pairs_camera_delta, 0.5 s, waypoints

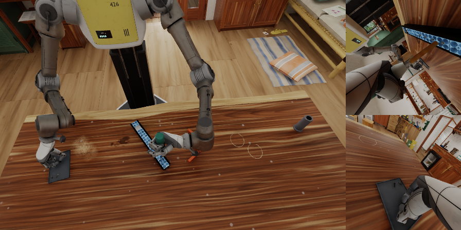R -564 231 891, 14 54 83, -62 70 -35, 0, tips 18 40 122, 19 62 124, 7 47 80, -11 44 72. L -97 162 717, -75 58 -33, 66 59 -46, 0, tips 22 -63 116, 22 -40 73, 6 -39 73, -10 -36 66. Base. Camera 869, -2 -56 -83

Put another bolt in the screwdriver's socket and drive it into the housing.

R: position x=+1 y=+5 z=+6 rotation rx=-0.4 ry=-0.1 rz=+0.1 thumb thumb_x=+0 thumb_y=+0 thumb_z=+0 index index_x=+0 index_y=+0 index_z=+0 middle middle_x=-1 middle_y=+0 middle_z=+0 ring ring_x=+0 ring_y=+0 ring_z=-1 | L: position x=+0 y=-1 z=+0 rotation rx=+0.2 ry=+0.2 rz=-0.1 thumb thumb_x=+1 thumb_y=-8 thumb_z=-5 index index_x=+1 index_y=-7 index_z=-13 middle middle_x=+0 middle_y=-10 middle_z=-9 ring ring_x=-1 ring_y=-9 ring_z=-8 | base forward=+0 left=+0 turn_left=+0.0
